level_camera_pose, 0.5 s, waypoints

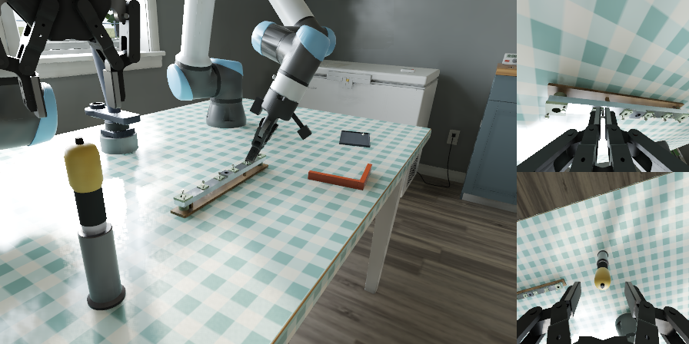R -176 66 345, 0 100 1, -75 0 -67, 63. L 0 279 781, -43 90 -6, -19 -16 -97, 5. Camera 342, 1 39 92, 100 -3 0
R456516336500600501425500433063 L500570445457590494481484403005

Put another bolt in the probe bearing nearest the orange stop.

L499570445458590494481485403005
